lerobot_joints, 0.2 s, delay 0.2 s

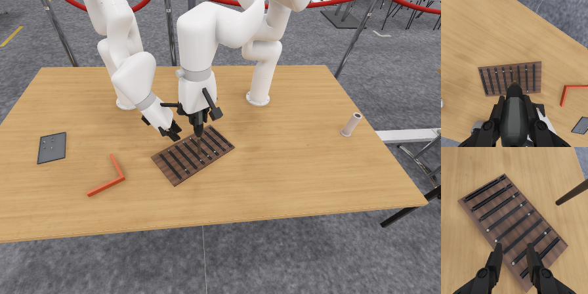R joints 26 -9 6 153 67 25 -115, 391 -92 875, 14 53 -84, 99 -9 11, 39. L joints 13 15 29 91 -8 77 71, 490 -2 1041, -1 1 -100, 47 -88 -2, 30. Camera 1005 -18 1514, -63 11 -77, 11 99 6
{"right_j1.pos": 26.0, "right_j2.pos": -8.8, "right_j3.pos": 5.6, "right_j4.pos": 153.3, "right_j5.pos": 67.2, "right_j6.pos": 24.9, "right_j7.pos": -114.7, "right_grip.pos": 44, "left_j1.pos": 12.8, "left_j2.pos": 15.5, "left_j3.pos": 29.1, "left_j4.pos": 90.6, "left_j5.pos": -7.8, "left_j6.pos": 76.9, "left_j7.pos": 71.4, "left_grip.pos": 33}

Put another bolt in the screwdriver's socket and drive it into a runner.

{"right_j1.pos": 19.4, "right_j2.pos": -39.7, "right_j3.pos": 8.6, "right_j4.pos": 167.0, "right_j5.pos": 41.9, "right_j6.pos": 39.0, "right_j7.pos": -98.5, "right_grip.pos": 12, "left_j1.pos": 19.3, "left_j2.pos": 25.0, "left_j3.pos": 31.8, "left_j4.pos": 74.1, "left_j5.pos": -12.7, "left_j6.pos": 85.2, "left_j7.pos": 61.6, "left_grip.pos": 0}
